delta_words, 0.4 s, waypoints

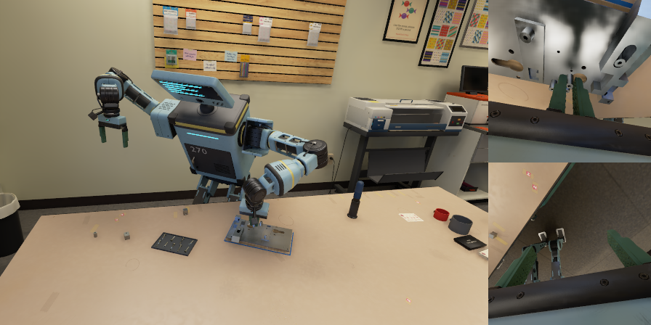R -548 440 1205, 0 100 0, -94 0 35, 110. L 93 680 1002, 9 93 36, -97 0 24, 11. Base. Camera 731, 3 38 92, 100 -7 0

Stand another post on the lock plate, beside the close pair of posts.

L left 1 down 8 cw 1 close 4 B500500500
